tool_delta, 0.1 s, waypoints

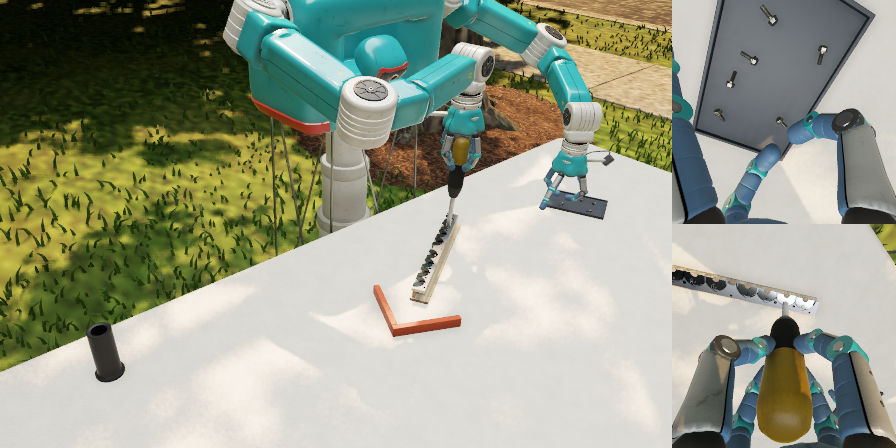R 264 541 1118, 0 100 0, 81 0 58, 26, tips 0 -19 123, 20 0 122, 0 20 123, -19 0 123. L 568 708 1265, 0 100 0, 68 0 -74, 13, tips 0 13 111, 96 0 108, 0 -13 111, -96 0 109. Base. Camera 734, 0 53 85, 100 0 0

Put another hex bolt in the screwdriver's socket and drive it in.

R500497500501501500486t499523487i470499481m496465475r534500475 L501500501500500501499t500500500i500500500m500501500r500500500 B500500500
